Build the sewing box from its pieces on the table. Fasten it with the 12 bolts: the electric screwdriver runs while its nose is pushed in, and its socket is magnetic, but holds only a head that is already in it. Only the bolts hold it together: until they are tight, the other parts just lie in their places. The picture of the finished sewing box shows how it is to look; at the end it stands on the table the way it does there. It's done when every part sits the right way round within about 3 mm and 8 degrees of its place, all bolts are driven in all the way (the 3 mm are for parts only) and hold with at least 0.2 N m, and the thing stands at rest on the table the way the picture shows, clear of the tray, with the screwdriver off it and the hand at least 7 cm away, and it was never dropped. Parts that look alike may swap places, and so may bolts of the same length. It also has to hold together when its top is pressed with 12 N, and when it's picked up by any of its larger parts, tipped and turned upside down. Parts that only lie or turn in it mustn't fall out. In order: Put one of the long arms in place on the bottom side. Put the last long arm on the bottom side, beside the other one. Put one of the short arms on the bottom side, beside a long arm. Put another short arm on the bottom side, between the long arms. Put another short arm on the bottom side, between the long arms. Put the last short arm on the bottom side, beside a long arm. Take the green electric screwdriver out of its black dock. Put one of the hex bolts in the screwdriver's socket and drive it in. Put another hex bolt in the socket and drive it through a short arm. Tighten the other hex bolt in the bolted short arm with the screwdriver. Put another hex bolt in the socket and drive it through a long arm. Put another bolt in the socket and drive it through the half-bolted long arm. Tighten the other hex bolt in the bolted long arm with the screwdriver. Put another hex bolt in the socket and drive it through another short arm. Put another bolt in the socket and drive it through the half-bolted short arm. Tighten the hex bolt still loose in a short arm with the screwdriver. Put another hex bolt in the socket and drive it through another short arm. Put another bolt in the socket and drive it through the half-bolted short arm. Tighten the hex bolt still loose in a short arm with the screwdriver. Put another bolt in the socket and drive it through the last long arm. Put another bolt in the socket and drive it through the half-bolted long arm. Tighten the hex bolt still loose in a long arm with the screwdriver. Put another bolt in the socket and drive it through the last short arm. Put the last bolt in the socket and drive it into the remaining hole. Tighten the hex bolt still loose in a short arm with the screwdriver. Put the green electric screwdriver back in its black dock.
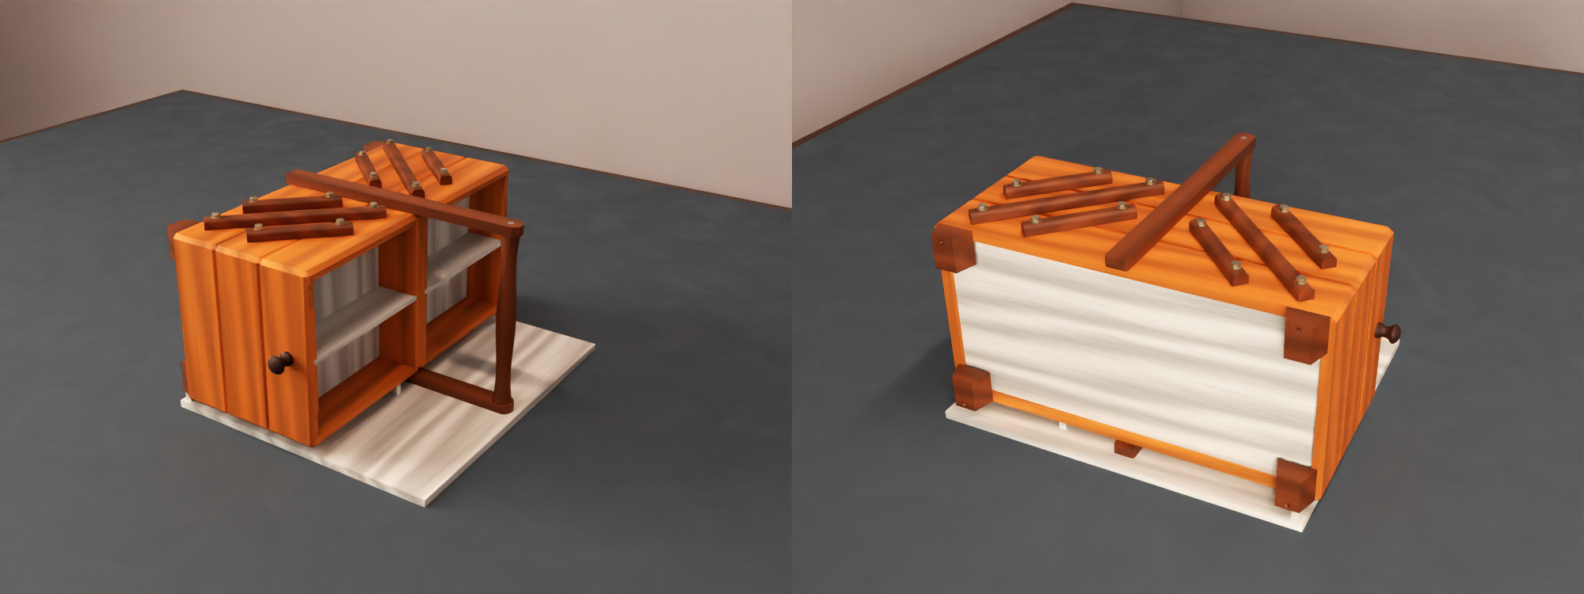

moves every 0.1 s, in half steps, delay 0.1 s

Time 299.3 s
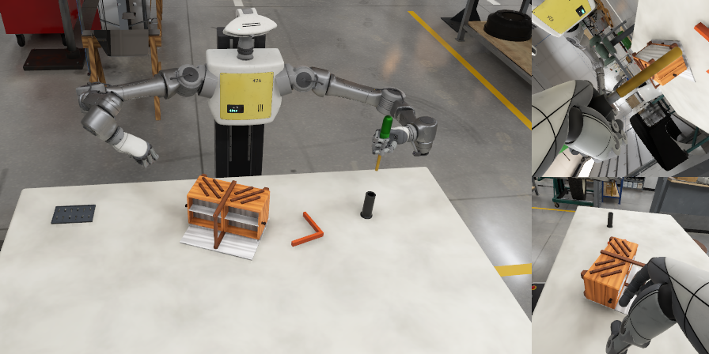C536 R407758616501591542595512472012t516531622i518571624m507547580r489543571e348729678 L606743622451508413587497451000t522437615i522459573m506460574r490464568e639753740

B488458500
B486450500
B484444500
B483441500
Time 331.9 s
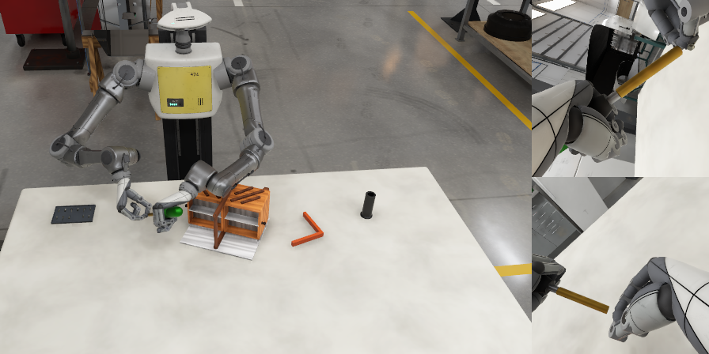C536 R414793586584549477453546424000t519546623i520557624m507547575r489545566e320786674 L433784554495574433586538535000t522436615i522459573m506460573r490464568e503766667

Rt501503499
Rt501503499
Rt501503499
R500498504500498500500t501503499
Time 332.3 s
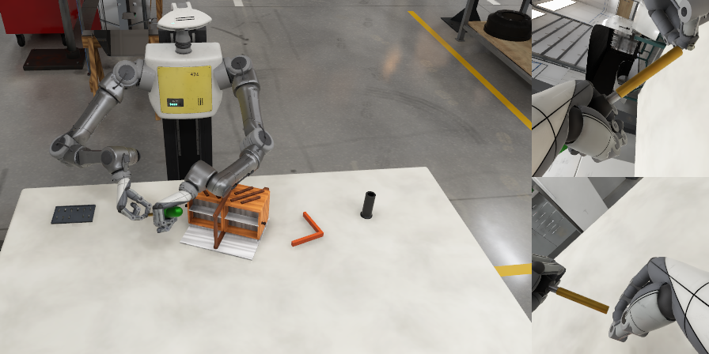C536 R414793586584549477453546424000t519546623i520557624m507547575r489545566e320786674 L433784554495574433586538535000t522436615i522459573m506460573r490464568e503766667

R496498504500494502500t501503499
R484502507502484506500t501503499 Lr499489491
R465510514501468510500t501503499
R449516521501454516500
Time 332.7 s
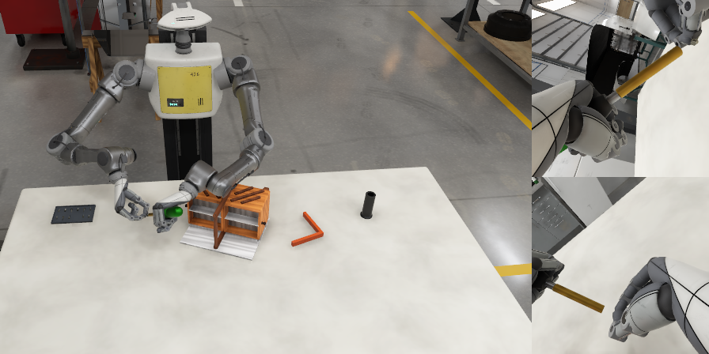C536 R409796589584554493464544418000t519546623i520557624m507547575r489545566e314781675 L433784554495574433586538535000t522436615i522459573m506460573r490464568e503766667

R442518524499444518500
R440518524497440520500
R439518520495442520500
R439518520495442520500
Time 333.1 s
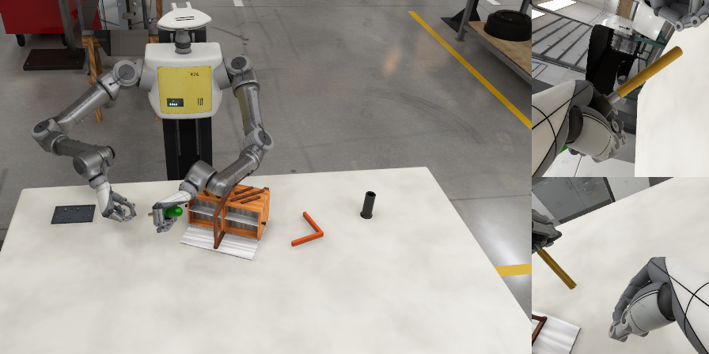C536 R397801594574564521492539408000t519546623i520557624m507547575r489545566e303768677 L433784554495574433586538535000t522436615i522459573m506460573r490464568e503766667

R440520524493440520500 Li500492487
R442520526489440517500t501503499 Lr500489491
R442520528487440515500t501503499
R442520528487440515500t501503499
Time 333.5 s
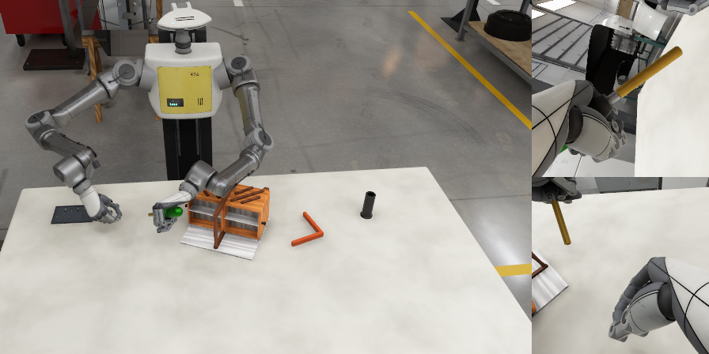C536 R382806600550575543529532410000t519546623i520557624m507547575r489545566e300761677 L433784554495574433586538535000t522436615i522459573m506460573r490464568e503766667

R442522528485440515500t501503498
R442522526483442513500t501503498
R444522528483442509500t501503499 Lr499489491
R446522531484440507500
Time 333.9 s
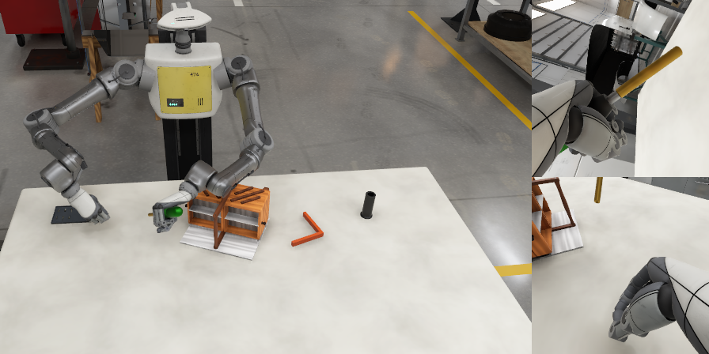C536 R368812606523584549563525426000t519546623i520557624m507547575r489545566e299760678 L433784554495574433586538535000t522436615i522459573m506460573r490464568e504766667

R444524532482440507500
R442524534480440505500
R440522534480442501500
R440522534482442499500
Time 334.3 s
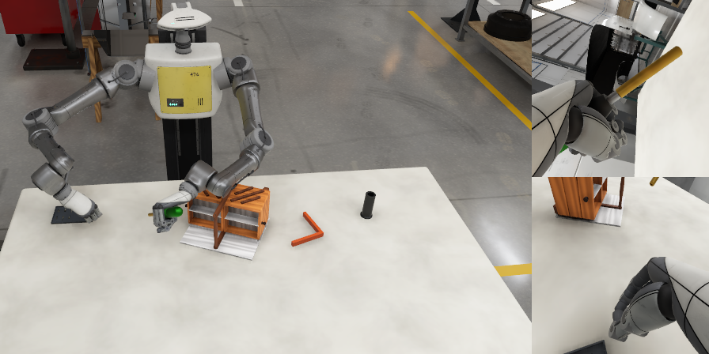C536 R354818611501592540588518457000t519546623i520557624m507547575r489545566e297761681 L433784554495574433586538535000t522436615i522459573m506460573r490464568e503766667

R440524534482440497500
R440526532482442497500e493502510
R444528532484446495500 Lr498489491
R454528529488456495500
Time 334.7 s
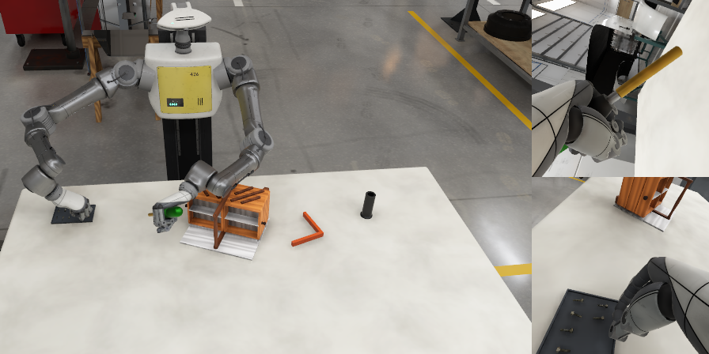C536 R341824617491597524599511496000t519546623i520557624m507547575r489545566e294761685 L433784554495574433586538535000t522436615i521459573m506460573r490464568e503766667

R471528518492472497500
R487524509498486498500 Lm501491488
R498514506500494500500
R502506504 Lr499489491
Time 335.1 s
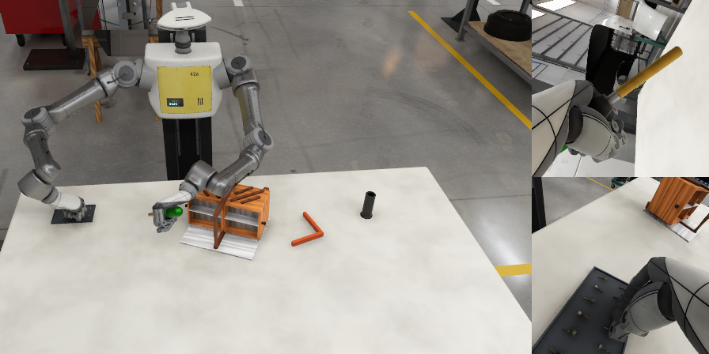C536 R338828619490598519599509510000t519547622i520557624m507547575r489545566e294763686 L433784554495574433586538535000t522436615i521459573m506460574r490464568e503766667

hold
hold
Lm500491488
hold
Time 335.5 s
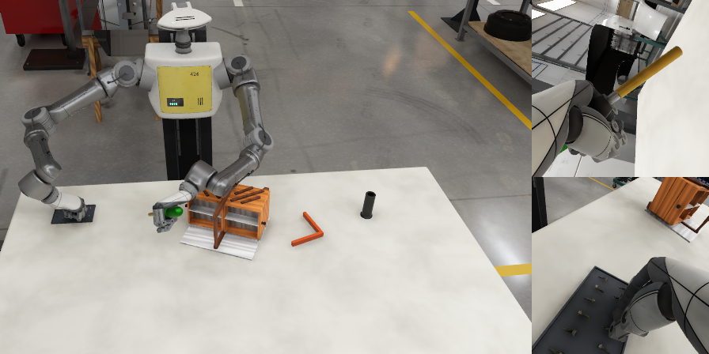C536 R338829619489598519599509510000t519547622i520557624m507547575r489545566e294763686 L433784554495574433586538535000t522436615i521459573m506460574r490464568e503766667

Rt500502500i500497499
Rt500501500i500499500
Rt500499500i500501500
hold
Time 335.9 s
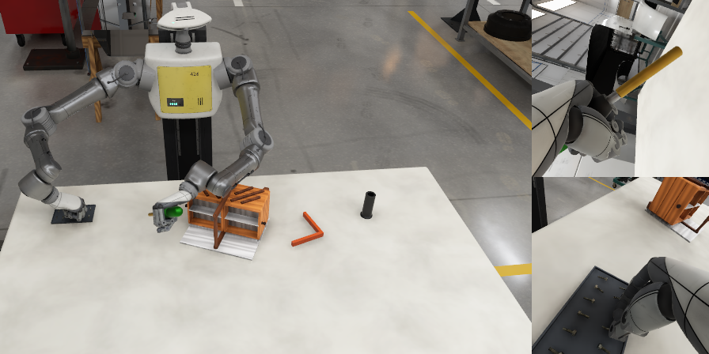C536 R338829619489598519599509510000t519547622i520558624m507547575r489545566e294763686 L433784554495574433586538535000t522436615i521459573m506460574r490464568e503766667

Rt500498500i500501500 Li501493486
Rt500497501i500502500 Lr500489491
Rt499495501i499504500
Rt499493501i500505500
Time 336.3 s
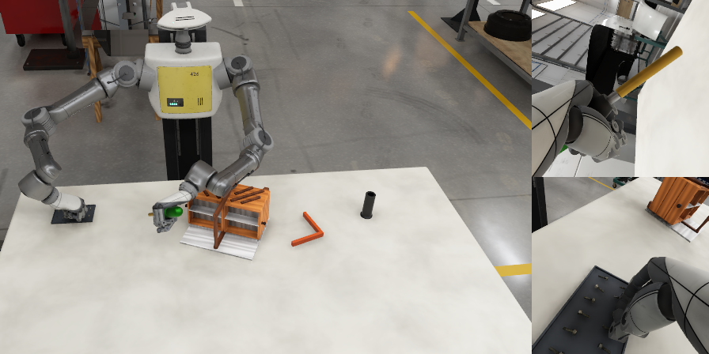C536 R337829619489598519599509510000t519545621i519561624m507547575r489545566e294763686 L433784554495574433586538535000t522436615i522459573m506460573r490464568e503766667

Rt499493502
Rt499494502i500501500 Lr499489491
Ri500499500m500500501r500500501
Rt500500499
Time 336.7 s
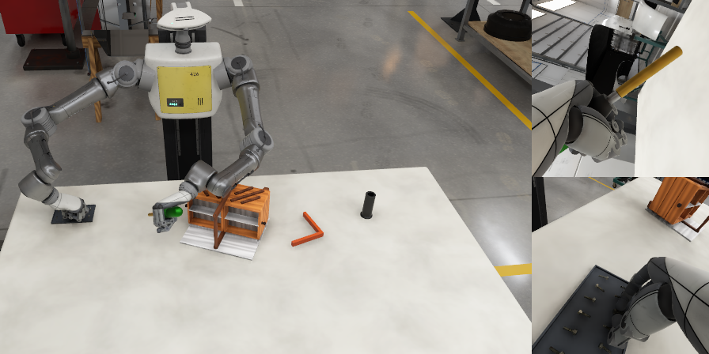C536 R337829619489597519599509510000t518539623i520563624m507547575r489545566e294763686 L433784554495574433586538535000t522436615i522459573m506460573r490464568e503766667

Rt500501499
Ri499499500m500500501r500500501
Rt500501500
hold
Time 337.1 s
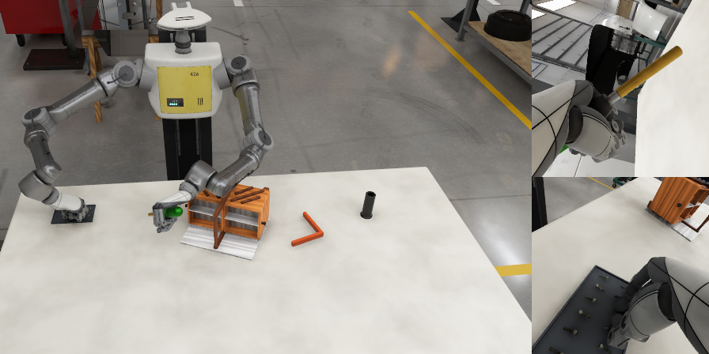C536 R337829619489597520599509509000t518540622i519562624m507547576r489545568e294763686 L433784554495574433586538535000t522436615i522459573m506460573r490464568e503766667

Rm500500502r500499501 Lr498489491
Rr500499502 Lm499491488
Rm500500502r500499503
R502494502m500500502
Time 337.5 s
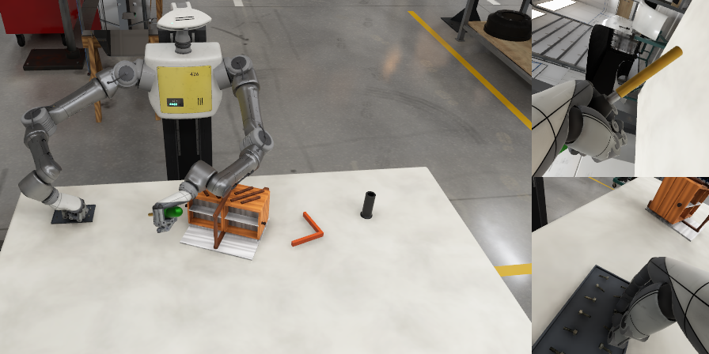C536 R337829619489597520599509509000t518540622i519562624m507546578r489543570e294763686 L433784554495574433586538535000t522436615i522459573m505460573r490464567e503766667

R502490500
R500484500 Lm500491488
R497480492t500498500i500501499m500501501
R491476481
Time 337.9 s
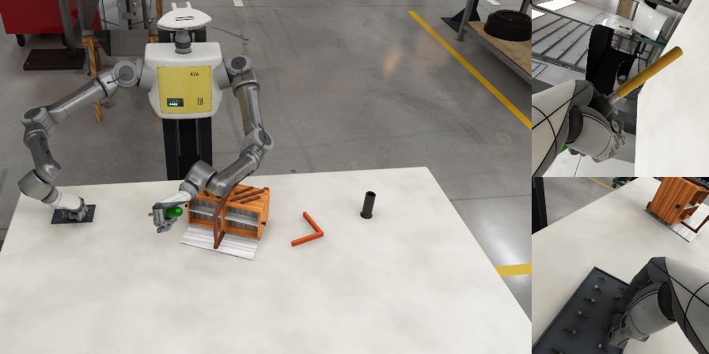C536 R337826617489597519599509510000t518540622i519563624m507547579r489543571e294762685 L433784554495574433586538535000t522436615i522459573m506460573r490464567e503766667

R491478477 Li500492487
R493486486 Lr499489491
R496492494
Lm501491488
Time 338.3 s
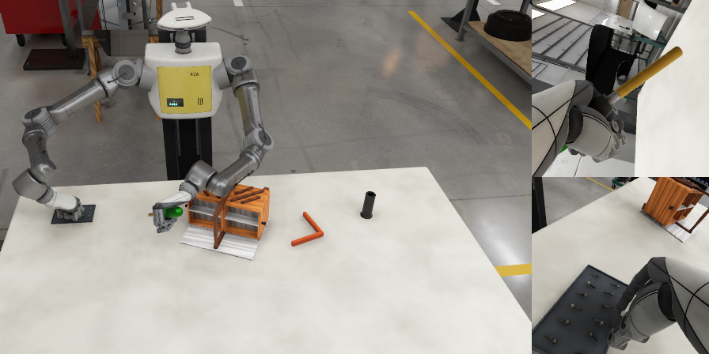C536 R335824614489597520599509509000t518538622i519563623m507547580r489543571e296761683 L433784554495574433586538535000t522436615i521459573m506460574r490464568e503766667

hold
hold
hold
Lr500489491
hold
hold
hold
hold
hold
Lm500491488r499489491
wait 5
Lr498489491
hold
Li501493486
hold
hold
hold
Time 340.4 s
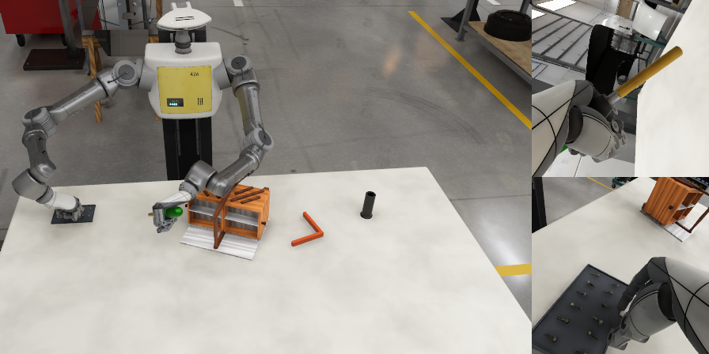C536 R335824614489597519599509509000t518538622i519563623m507547580r489543571e296761682 L433784554495574433586538535000t522436615i522459573m506460574r490464568e503766667

hold
hold
hold
Lr499489492
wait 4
Lm499491488
Lr500489491
hold
R502498504500498500500t500501500i500498500
R503500508500490500500m500500499
R507504514500478500500t500502500m500500498r500500498 Lm500491488
R513508523500460500500i500498499m500500497r500500497
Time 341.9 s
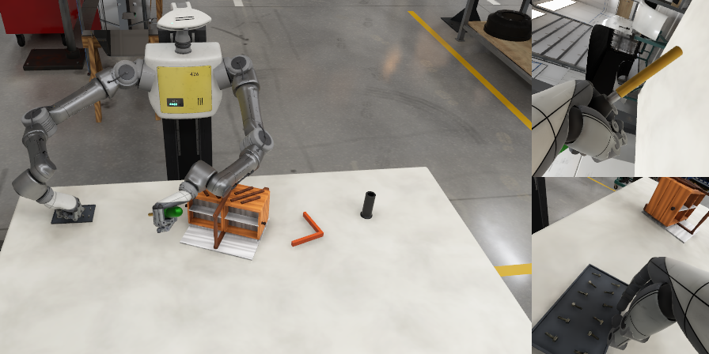C536 R335825615488597519598509515000t518539622i519562624m507547579r489543571e296762682 L433784554495574433586538535000t522436615i522459573m505460574r490464568e503766667

R516512527500452500500t500502499m500500497
R513512521500464500500t500500501i500500501m500500502r500500502
R509510513500480500500i500501501 Lr499490491
R506508506t500499501
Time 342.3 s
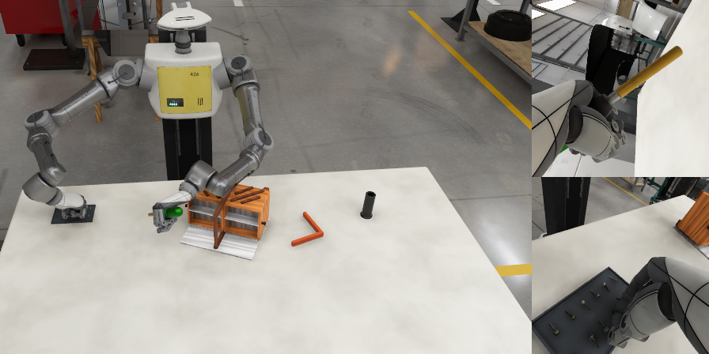C536 R338828619484598515590509542000t518540622i519561624m507547578r489543569e299764680 L433784554495574433586538535000t522436615i522459573m506460574r490464568e503766667

R502504504500498502500 Li500492487m501491488
R502500502
hold
Lr498489491
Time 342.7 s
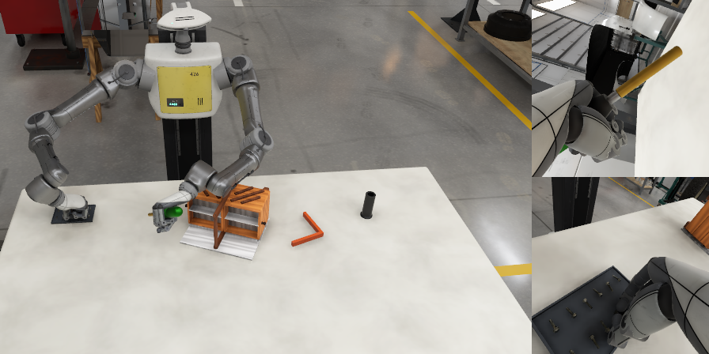C536 R338829620483597514589509544000t518540623i519562624m507547580r489543571e299764680 L433784554495574433586538535000t522436615i521459573m506460574r490464568e503766667

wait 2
R500498504
R500500504
R502500502
R502500502 Lm500492488r499489491
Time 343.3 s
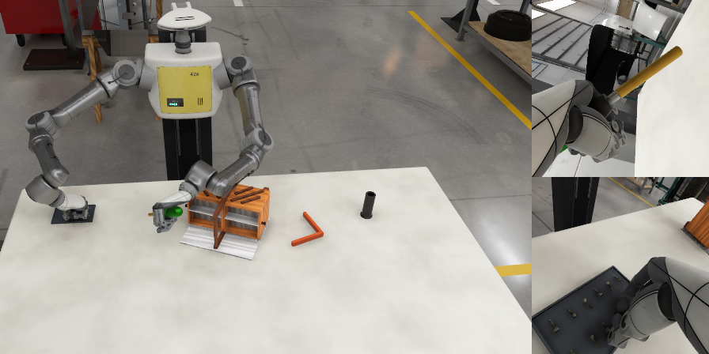C536 R338829620483597514589509544000t518540623i519562624m507547580r489543571e299764680 L433784554495574433586538535000t522436615i521459573m506460574r490464568e503766667

R502500502
Rt500502500i500498500
Rt501506500i500495500
hold
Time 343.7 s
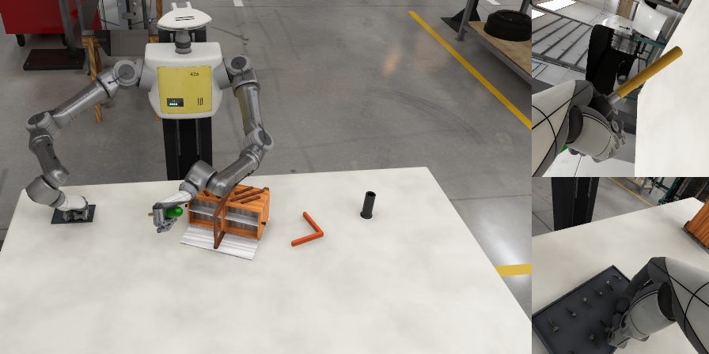C536 R338830620483597514589509544000t518542623i519560624m507547580r489543571e299765680 L433784554495574433586538535000t522436615i521459573m506460574r490464568e503766667

Ri501495500
R502500502t500503499i500498499
Rt501504498i501497498m500500497r500500497
Lr500489491
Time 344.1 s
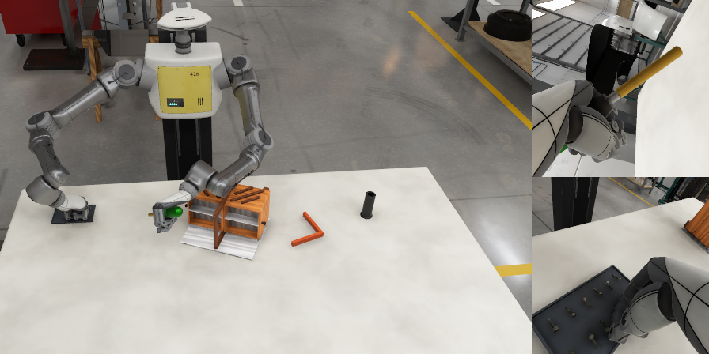C536 R338830620483597514589509544000t519545623i520557623m507547579r489543571e300765680 L433784554495574433586538535000t522436615i521459573m506460574r490464568e503766667

Rt501505498i501496498m500500496r500500497
Rm500500497r500500497
R502500504i500497499m500500497r500500497
Rm500500497r500500497
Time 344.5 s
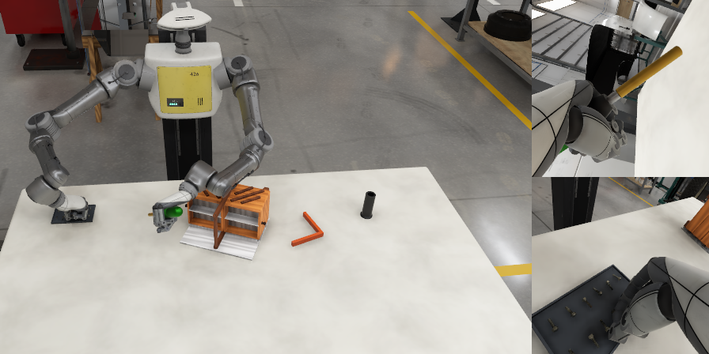C536 R338830620483597514589509544000t519545622i520557623m507547575r489543567e299765680 L433784554495574433586538535000t522436615i521459573m506460574r490464568e503766667

Rm500500497r500501498
Rr500501498
Rm500501498r500501499 Li501493486r499489491
Rr500501499 Lm500492487
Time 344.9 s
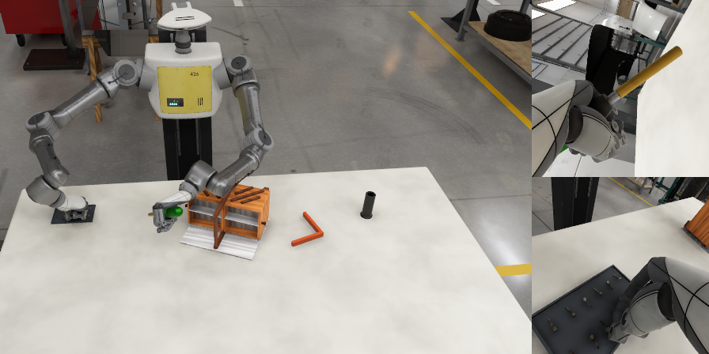C536 R338830620483597514589509544000t519545622i520557623m507548571r489545563e299765680 L433784554495574433586538535000t522436615i522459573m506461573r490464568e503766667

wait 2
Re516538501
Rt500504499m500500501 Lr498489491
Rr500500501
Rt500503499i500498499m499499502
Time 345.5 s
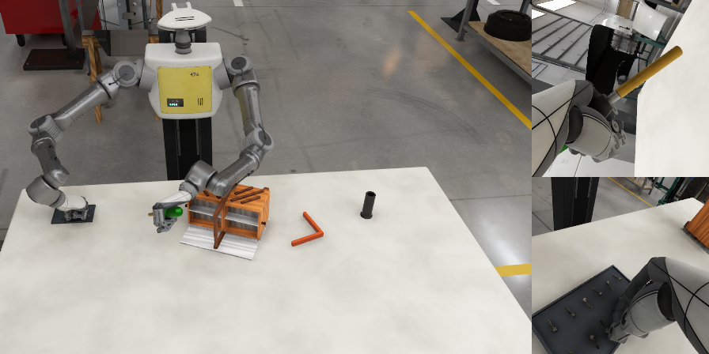C536 R338830620483598514589509544000t519545622i520557623m507548571r489545563e301769681 L433784554495574433586538535000t522436615i522459573m506461573r490464567e503766667

Rr500500502
hold
Ri500498500m500500501r500499501
Rr500499501
Rm500500502 Li500492487r499489491
Lm500491488
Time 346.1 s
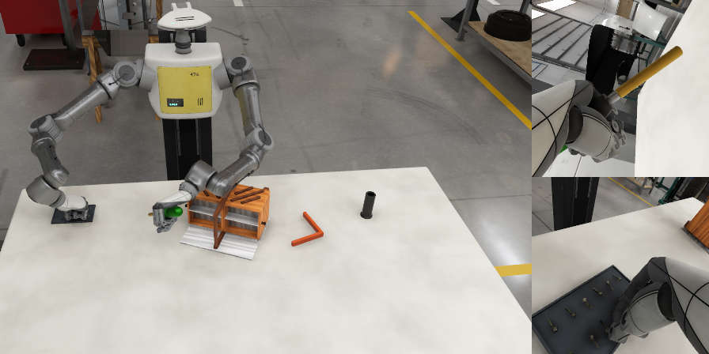C536 R338830620483597514589509544000t519545622i520557623m507547574r489544566e301769680 L433784554495574433586538535000t522436615i522459573m506461573r490464567e503766667

hold
R500498502e503492492
R504492500500504500500
R510484499502510502500r500500501e501482490
R522478493504524506500
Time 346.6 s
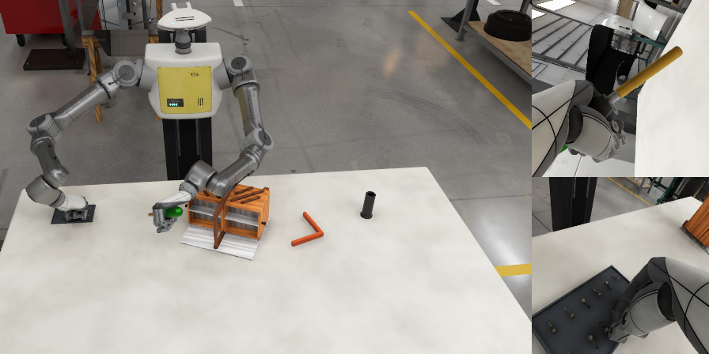C536 R339829619483597516591510541000t519545622i519557624m507547574r489544566e300766680 L433784554495574433586538535000t522436615i521459573m506460573r490464567e503766667

R537474486505540512500
R549472481509552515500
R553472479513558515500
R554476477513560513500 Lr500489491
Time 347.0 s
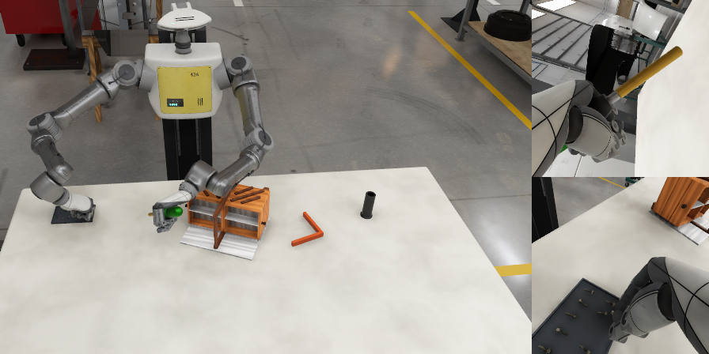C536 R349823615481593532598519502000t519545622i519557624m507547574r489544567e302765677 L433784554495574433586538535000t522436615i521459573m506460573r490464567e504766667

R554480477515560511500t500502499
R554482477515560509500
R554484477516558507500
R551486479518558505500
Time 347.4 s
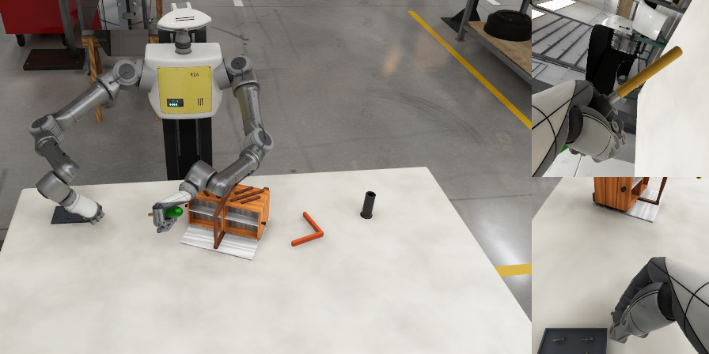C536 R359820611491587548590527467000t519545623i519557624m507547574r489544567e306765673 L433784554495574433586538535000t522436615i521459573m506460573r490464568e504766667

R549486479518560503500 Lr499489491
R549484481518560501500
R549484481518560499500
R549484483518560495500 Li501492487
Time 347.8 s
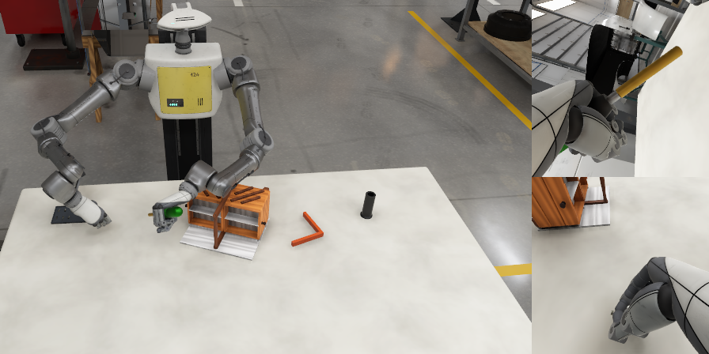C536 R371817607515579560567537435000t519545623i519557624m507547574r489544567e308766672 L433784554495574433586538535000t522436615i521459573m506460573r490464568e504766667

R549484483518560493500
R549486485519560491500
R547488485517560491500 L502494504
R547486487515560489500 L502488504
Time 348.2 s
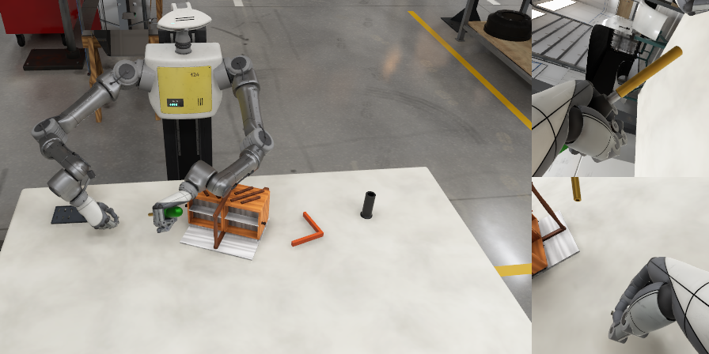C536 R385813603550567555531546417000t519545622i519557624m507547574r489544567e307768674 L433784554495574433586538535000t522436615i522459573m506460573r490464568e504766667

R547482489513562487500 L502482506r498489491
R547484491511562485500 L502478506
R547486489509560483500i500497498 L502476504
R549486489509560481500 L508472497
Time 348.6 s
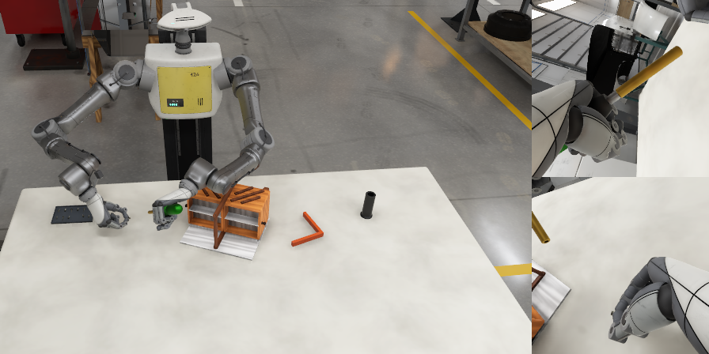C536 R397809599577555532498552415000t519545622i519557624m507547574r489544567e305773678 L434780554495574433586538535000t522436615i522459573m506460573r490464567e504764667

R551486489507560480500e517554519 L515466487
R551486491505558480500 L522460477
R549488493501554482500 L528456468r499489491
R536492498501540486500 L526464474
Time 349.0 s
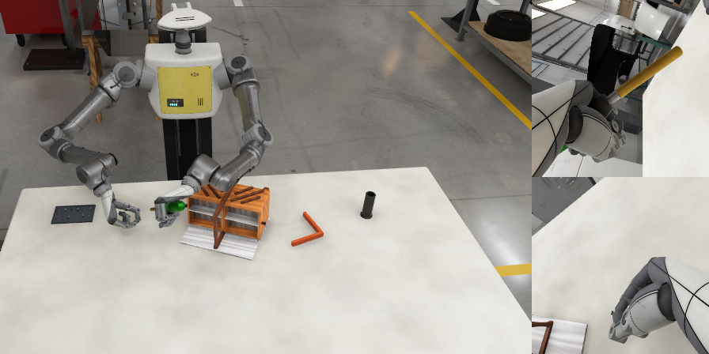C536 R407806595590544502474557422000t519545622i519557624m507547574r489544567e310785682 L438773548495574433586538535000t522436615i522459573m506460573r490464567e501758664

R520496501501522492500 L517478487500500500500
R508496501498510496500 L508488497
R504496502
hold
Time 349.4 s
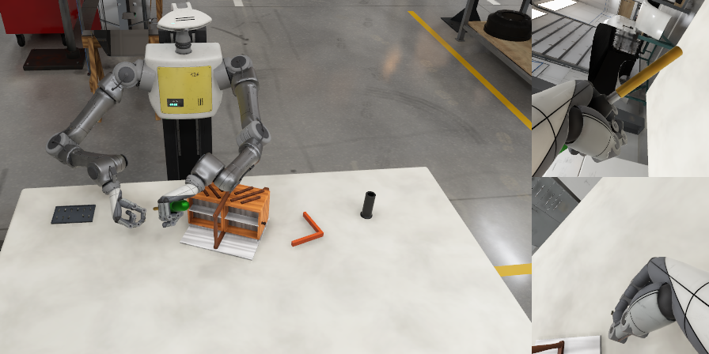C536 R410806594591541493468558425000t519545622i519557624m507547574r489544567e313790684 L440770546494574433586538535000t522436615i522459573m506460573r490464567e500756664

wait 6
Lr500489491
hold
hold
hold
hold
Lr499489491
hold
hold
Li500492487
hold
hold
Lr498489491
hold
hold
hold
hold
R504492498 L499500508
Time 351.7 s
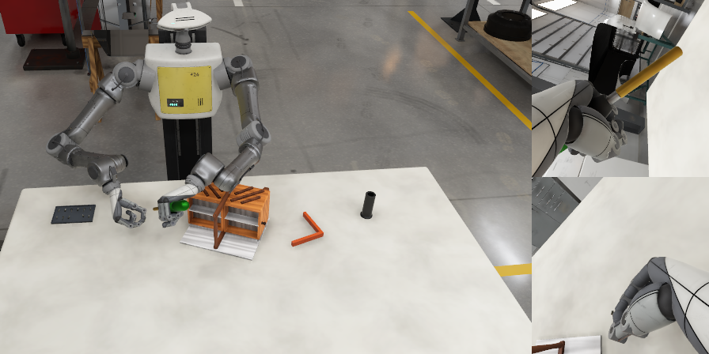C536 R410806594591541493468558425000t519545622i519557624m507547574r489544567e313790684 L440771546495574433586538535000t522436615i521459573m506460573r490464567e500756664

R508484495 L497506512
R513474487 L493516518
R517464481 L488524523
R519458479 L484530527r499489491
